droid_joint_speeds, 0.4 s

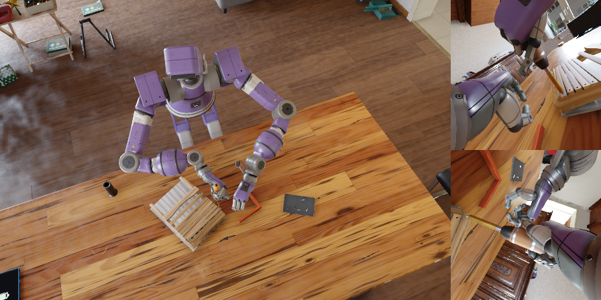R joints 82 39 -75 120 -4 -66 -6, 586 -80 971, 85 -41 -33, 41 91 -6, 0, tips 64 97 79, 21 34 79, 5 28 62, -11 28 55. L joints 84 39 -79 96 36 -21 31, 588 11 866, 32 -32 -89, -63 63 -45, 2, tips 18 -34 107, 18 -60 108, 7 -43 74, -10 -40 66. Torso joints 418. Base. Camera 1222 -160 2397, -52 12 -84, 34 94 -7

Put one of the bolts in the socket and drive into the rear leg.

[0.00, -0.01, -0.01, 0.00, -0.02, -0.02, -0.01, 1.00, 0.000, 0.000, 0.000, 0.000, 0.000, 0.000, 0.000, 0.000, 0.000, 0.000, 0.000, 0.000, 0.00, 0.00, 0.00, 0.00, 0.00, 0.00, 0.00, 0.98, 0.000, 0.000, 0.000, 0.000, 0.000, 0.000, 0.000, 0.000, 0.000, 0.000, 0.000, 0.000, 0.000, 0.000, 0.000, 0.000]
